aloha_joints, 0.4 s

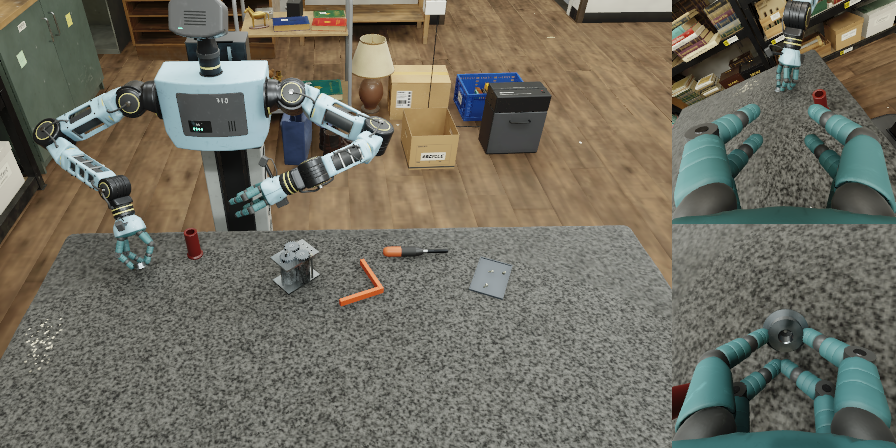R joints 13 71 -41 132 38 -50 139, 434 -197 63, 53 30 -79, 26 -95 -18, 29, tips 19 -21 130, 19 24 130, -19 2 128, -19 -8 129. L joints 41 67 -42 117 127 -59 6, 419 106 253, 1 -90 -44, -92 16 -36, 48, tips 19 32 131, 19 -32 131, -19 -32 131, -19 32 131. Torso joints 661. Base. Camera 1596 346 1146, -77 1 -63, 2 100 0
[0.724, 1.168, -0.734, 2.035, 2.219, -1.026, 0.112, 0.43, 0.019, 0.032, 0.131, 0.019, -0.032, 0.131, -0.019, -0.032, 0.131, -0.019, 0.032, 0.131, 0.223, 1.232, -0.723, 2.306, 0.660, -0.874, 2.429, 0.26, 0.019, -0.021, 0.130, 0.019, 0.024, 0.130, -0.019, 0.002, 0.128, -0.019, -0.008, 0.129, 0.661, 0.000, 0.000, 0.000]

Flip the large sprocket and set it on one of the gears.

[0.701, 1.105, -0.797, 2.097, 2.250, -0.861, 0.113, 0.43, 0.018, 0.032, 0.131, 0.019, -0.032, 0.131, -0.019, -0.032, 0.131, -0.019, 0.032, 0.131, 0.213, 1.147, -0.760, 2.266, 0.437, -0.608, 2.396, 0.13, 0.019, 0.003, 0.120, 0.019, -0.012, 0.113, -0.019, -0.025, 0.107, -0.019, 0.022, 0.109, 0.658, 0.000, 0.000, 0.000]
